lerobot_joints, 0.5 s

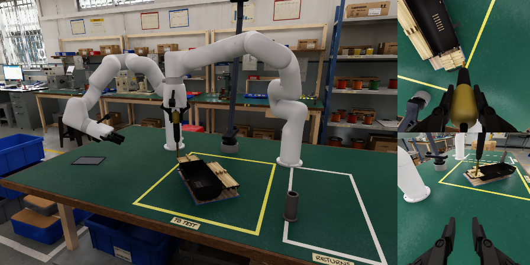R joints -31 31 -16 105 29 108 -166, 367 -482 135, -28 86 -42, 95 31 0, 30. L joints 33 20 34 89 -12 75 -91, 334 -163 266, 1 0 -100, 34 -94 0, 34. Camera 1280 342 530, -88 -37 -30, -38 92 -2
{"right_j1.pos": -31.4, "right_j2.pos": 31.0, "right_j3.pos": -15.9, "right_j4.pos": 105.5, "right_j5.pos": 29.5, "right_j6.pos": 108.0, "right_j7.pos": -166.1, "right_grip.pos": 34, "left_j1.pos": 33.1, "left_j2.pos": 20.1, "left_j3.pos": 34.0, "left_j4.pos": 88.6, "left_j5.pos": -11.8, "left_j6.pos": 74.8, "left_j7.pos": -91.5, "left_grip.pos": 39}

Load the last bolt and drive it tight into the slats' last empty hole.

{"right_j1.pos": -31.3, "right_j2.pos": 30.9, "right_j3.pos": -15.9, "right_j4.pos": 105.5, "right_j5.pos": 29.4, "right_j6.pos": 108.0, "right_j7.pos": -166.0, "right_grip.pos": 34, "left_j1.pos": 33.0, "left_j2.pos": 20.1, "left_j3.pos": 34.0, "left_j4.pos": 89.5, "left_j5.pos": -11.8, "left_j6.pos": 73.9, "left_j7.pos": -91.4, "left_grip.pos": 0}
